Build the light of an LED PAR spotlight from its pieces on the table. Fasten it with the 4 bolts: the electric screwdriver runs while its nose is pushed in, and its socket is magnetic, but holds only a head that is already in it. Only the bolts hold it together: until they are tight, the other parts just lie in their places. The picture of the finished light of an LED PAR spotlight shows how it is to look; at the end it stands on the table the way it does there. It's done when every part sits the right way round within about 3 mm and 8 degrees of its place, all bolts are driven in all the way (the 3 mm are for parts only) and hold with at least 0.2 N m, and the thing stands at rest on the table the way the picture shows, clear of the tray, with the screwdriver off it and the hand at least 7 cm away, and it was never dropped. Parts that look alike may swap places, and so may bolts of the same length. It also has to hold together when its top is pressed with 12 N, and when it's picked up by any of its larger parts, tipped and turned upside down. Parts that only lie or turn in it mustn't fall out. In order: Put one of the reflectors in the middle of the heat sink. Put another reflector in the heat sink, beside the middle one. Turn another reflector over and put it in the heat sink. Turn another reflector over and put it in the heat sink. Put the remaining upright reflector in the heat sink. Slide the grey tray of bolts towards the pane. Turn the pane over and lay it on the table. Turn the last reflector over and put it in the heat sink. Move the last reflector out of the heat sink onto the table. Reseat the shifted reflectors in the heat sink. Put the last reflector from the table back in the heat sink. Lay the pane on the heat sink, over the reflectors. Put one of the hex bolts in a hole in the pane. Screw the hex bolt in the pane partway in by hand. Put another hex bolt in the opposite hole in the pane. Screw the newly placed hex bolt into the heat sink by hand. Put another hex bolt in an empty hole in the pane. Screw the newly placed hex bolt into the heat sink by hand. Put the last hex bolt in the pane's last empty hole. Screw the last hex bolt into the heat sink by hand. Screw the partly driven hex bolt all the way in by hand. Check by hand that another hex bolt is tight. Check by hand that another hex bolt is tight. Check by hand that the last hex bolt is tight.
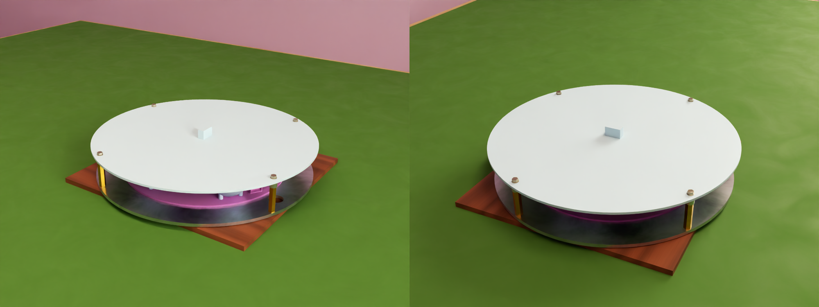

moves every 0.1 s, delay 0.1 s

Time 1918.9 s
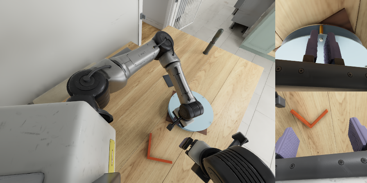C560 R550604246513598512570500428094e568576165 L559657289499600498443500582015e527584359

L500501500500451500500
L500500500500451500500e497505501
L500500500500462500500
L500500500500481500500
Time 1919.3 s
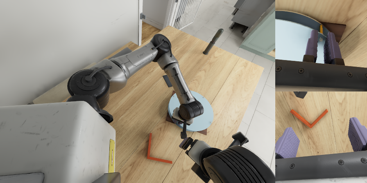C560 R550605246513598512570500428094e568577165 L559657289500600498404500526015e525586360

hold
hold
hold
L500500500500500500500
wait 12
L500500500500497500500
